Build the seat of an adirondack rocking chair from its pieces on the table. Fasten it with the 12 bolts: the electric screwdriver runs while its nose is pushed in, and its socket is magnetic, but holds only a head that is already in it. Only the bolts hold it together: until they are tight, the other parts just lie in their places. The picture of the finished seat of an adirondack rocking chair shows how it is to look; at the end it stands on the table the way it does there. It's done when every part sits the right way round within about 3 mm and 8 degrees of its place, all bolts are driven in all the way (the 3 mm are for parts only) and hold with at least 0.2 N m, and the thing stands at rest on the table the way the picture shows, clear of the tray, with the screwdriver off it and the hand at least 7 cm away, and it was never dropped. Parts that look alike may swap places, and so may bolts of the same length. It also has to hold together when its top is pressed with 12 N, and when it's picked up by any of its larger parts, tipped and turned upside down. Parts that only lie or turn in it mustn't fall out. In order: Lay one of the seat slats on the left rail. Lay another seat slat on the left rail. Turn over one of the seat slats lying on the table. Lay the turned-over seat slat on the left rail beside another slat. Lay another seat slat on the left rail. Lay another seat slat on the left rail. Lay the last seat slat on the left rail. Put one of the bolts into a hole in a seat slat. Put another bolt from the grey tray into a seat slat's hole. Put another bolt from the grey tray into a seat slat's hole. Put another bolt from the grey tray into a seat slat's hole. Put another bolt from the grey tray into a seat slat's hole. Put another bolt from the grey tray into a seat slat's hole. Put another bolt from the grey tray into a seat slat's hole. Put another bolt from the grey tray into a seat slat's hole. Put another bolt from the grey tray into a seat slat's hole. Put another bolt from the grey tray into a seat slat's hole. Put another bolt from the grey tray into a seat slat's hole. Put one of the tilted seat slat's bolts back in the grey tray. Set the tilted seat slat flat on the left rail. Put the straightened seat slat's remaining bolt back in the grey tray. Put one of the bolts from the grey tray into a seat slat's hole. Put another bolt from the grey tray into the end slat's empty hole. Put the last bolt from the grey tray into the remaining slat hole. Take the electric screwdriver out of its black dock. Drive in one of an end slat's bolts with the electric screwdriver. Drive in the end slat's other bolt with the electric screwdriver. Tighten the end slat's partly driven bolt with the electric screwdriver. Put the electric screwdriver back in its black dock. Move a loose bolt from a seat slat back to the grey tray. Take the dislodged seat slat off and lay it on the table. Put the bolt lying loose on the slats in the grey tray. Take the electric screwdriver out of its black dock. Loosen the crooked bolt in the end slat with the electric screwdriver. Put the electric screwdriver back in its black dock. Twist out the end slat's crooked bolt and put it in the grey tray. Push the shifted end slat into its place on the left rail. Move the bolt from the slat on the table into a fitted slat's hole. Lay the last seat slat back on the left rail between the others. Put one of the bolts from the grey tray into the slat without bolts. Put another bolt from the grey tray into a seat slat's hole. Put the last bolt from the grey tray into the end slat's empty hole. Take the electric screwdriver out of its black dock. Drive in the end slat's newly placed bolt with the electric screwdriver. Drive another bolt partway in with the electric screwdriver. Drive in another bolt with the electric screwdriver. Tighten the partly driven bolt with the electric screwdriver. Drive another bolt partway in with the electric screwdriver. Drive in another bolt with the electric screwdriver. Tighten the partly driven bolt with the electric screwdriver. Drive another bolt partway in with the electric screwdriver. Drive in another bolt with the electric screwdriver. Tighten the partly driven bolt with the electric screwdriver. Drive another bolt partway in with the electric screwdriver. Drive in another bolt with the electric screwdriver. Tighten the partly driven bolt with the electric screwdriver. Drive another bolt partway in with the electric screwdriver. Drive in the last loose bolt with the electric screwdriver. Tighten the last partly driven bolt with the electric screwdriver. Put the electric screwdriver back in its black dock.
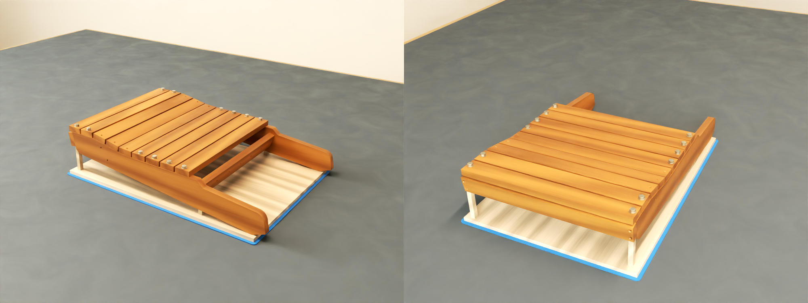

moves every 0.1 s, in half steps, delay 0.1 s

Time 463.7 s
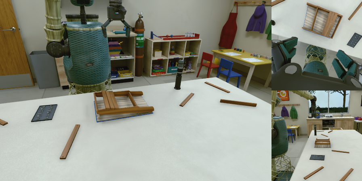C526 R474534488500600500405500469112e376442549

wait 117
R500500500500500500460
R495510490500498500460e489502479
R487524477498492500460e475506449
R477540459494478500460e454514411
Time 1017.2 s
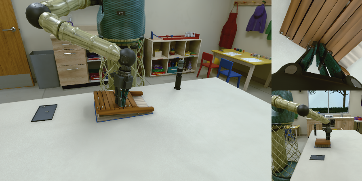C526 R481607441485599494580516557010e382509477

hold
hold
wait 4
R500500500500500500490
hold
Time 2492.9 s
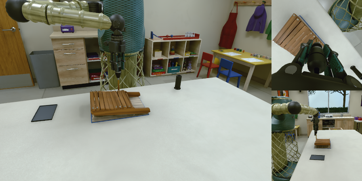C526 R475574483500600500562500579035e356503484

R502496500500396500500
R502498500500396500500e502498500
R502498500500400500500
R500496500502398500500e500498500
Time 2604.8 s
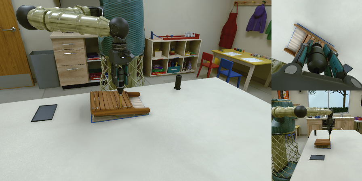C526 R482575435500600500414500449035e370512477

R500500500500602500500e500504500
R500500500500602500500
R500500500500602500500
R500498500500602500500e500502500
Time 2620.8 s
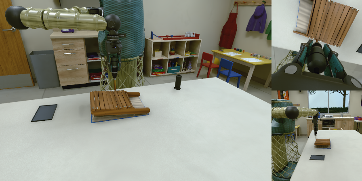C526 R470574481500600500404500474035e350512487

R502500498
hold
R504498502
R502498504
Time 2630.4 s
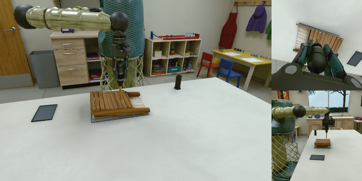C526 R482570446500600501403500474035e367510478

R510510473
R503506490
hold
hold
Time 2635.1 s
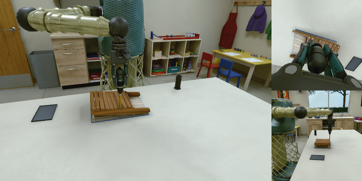C526 R482575435500600500404500474035e370513477

R502502502
hold
R500502502
R500504500
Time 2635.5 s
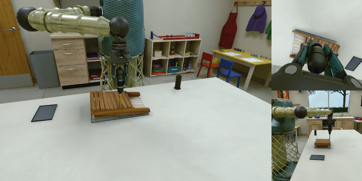C526 R482575435500600500403500474035e370513477

R500506500
R500506500
R500506500
hold
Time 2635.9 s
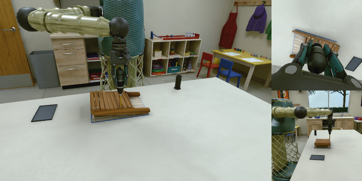C526 R482575435500600500404500474035e370513477

hold
hold
hold
hold
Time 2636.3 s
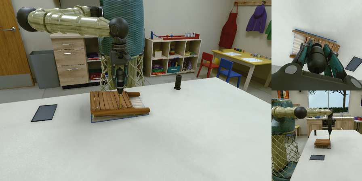C526 R482576435500600500404500474035e370513477

R500504500
R500508500
hold
R500508500
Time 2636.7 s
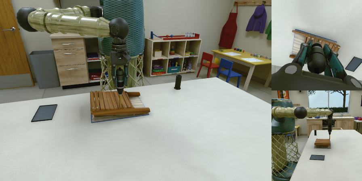C526 R482576435500600500404500473035e370513477

hold
hold
hold
hold
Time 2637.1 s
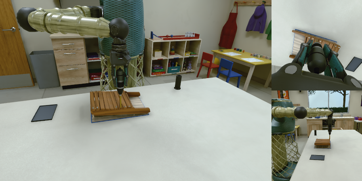C526 R482576435500600500404500474035e370514477

hold
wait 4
R500504500
R500494500
R500482500
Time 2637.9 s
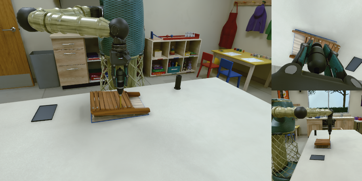C526 R482576435500600500404500474035e370513477

R500484502
R500486502
hold
hold
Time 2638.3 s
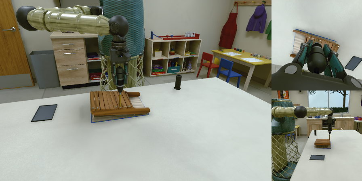C526 R482574435500600500403500474035e370512477

hold
hold
hold
hold
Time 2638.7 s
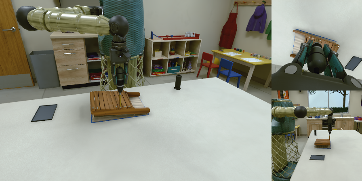C526 R482574435500600500403500474035e370512477

hold
hold
hold
hold
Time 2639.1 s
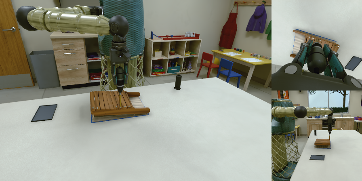C526 R482574435500600500403500474035e370512477

hold
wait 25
R500496500
R494490498
R486482497
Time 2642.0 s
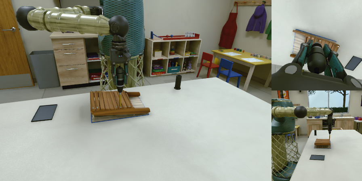C526 R482573435500600500403500474035e370512477

R478486495e482502507
R476496495
R484504497
R494500496
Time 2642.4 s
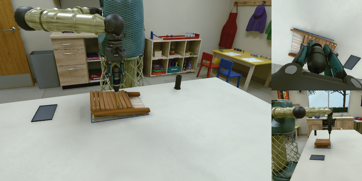C526 R477572434500600500403500474035e366513479

R500502500
R502502500
hold
R500500502
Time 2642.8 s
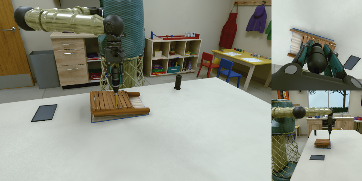C526 R477573434500600500404500474035e366513479

R498500502
hold
R496500502
R496500500
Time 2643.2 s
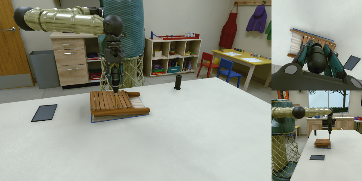C526 R477573434501600499403500474035e365513479

R498500498
R502500496
hold
R504498500
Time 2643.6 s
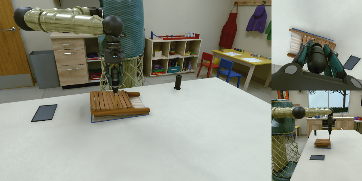C526 R476574433500600500403500474035e365513479

R504498502
R504498502
R502498504
R498498504
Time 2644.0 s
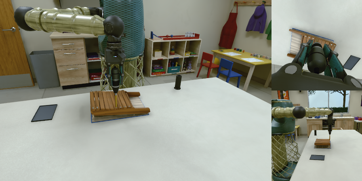C526 R477574433499600500403500474035e366513479

R498500502
R498500500
R500500500
hold
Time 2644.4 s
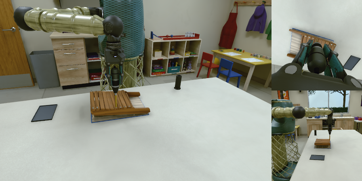C526 R477574434500600500403500474035e365513479

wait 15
R500502500
R500504500
R500506500
hold
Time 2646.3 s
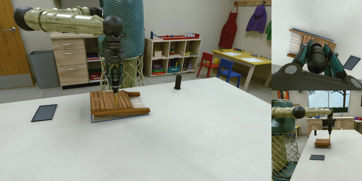C526 R477574434500600500403500474035e365513479

hold
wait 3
R500506500
R500508500
R500508500
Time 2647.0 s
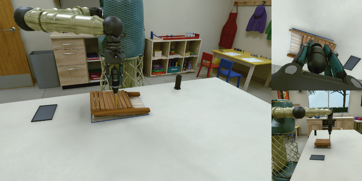C526 R477574433500600500403500474035e365513479

R500508500
hold
R500508500
hold
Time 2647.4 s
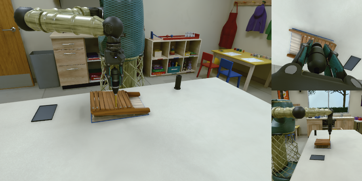C526 R477575433500600500403500474035e365513479

hold
hold
hold
hold
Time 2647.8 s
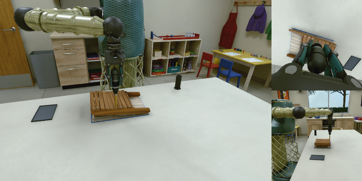C526 R477575433500600500404500474035e365513479

hold
hold
hold
hold
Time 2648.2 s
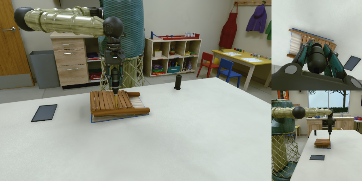C526 R477575433500600500404500474035e365513479

hold
hold
hold
hold
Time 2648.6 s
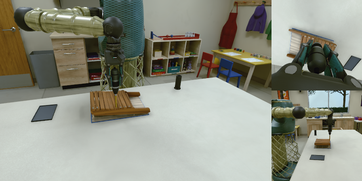C526 R477575433500600500404500474035e365513479

hold
hold
hold
hold
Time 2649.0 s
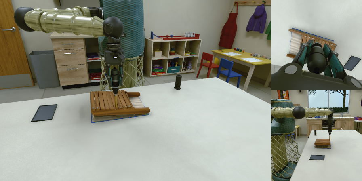C526 R477575433500600500404500474035e365513479

hold
R502496500
R502486500
R500488502
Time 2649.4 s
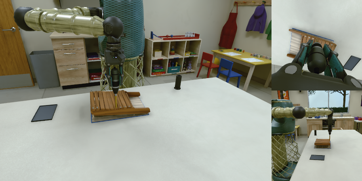C526 R477574433500600500403500474035e365513479

R500488502
hold
hold
hold
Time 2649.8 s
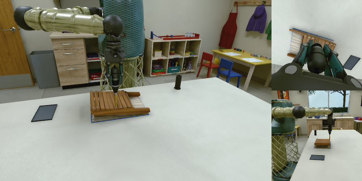C526 R477573434500600500403500474035e365512479

hold
hold
hold
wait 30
R498486508
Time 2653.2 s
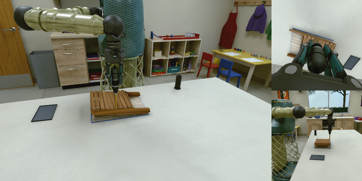C526 R477573433500600500403500474035e365512479

R493472518
R485472543
R478486569e459498519
R473496588
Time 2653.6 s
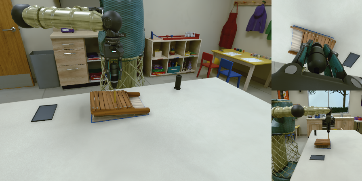C526 R475570438500600500403500474035e362510480

R470498592
R468498592e451502525
R470498592
R470498590
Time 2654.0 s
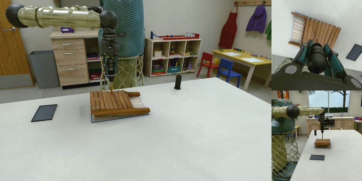C526 R468569459500600499403500474035e352510486

R469500586
R476502570e469506520
R485510549
R494510524
